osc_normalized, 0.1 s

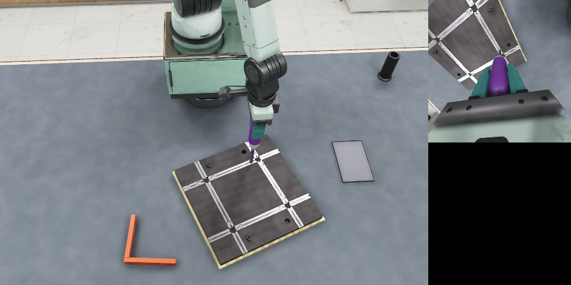R 323 116 182, 0 -1 -100, -100 -4 0, 34. Camera 1001 -31 1071, -58 3 -81, 5 100 0

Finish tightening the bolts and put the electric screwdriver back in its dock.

[0.001, 0.000, 0.019, 0.000, 0.000, 0.000, 0.48]
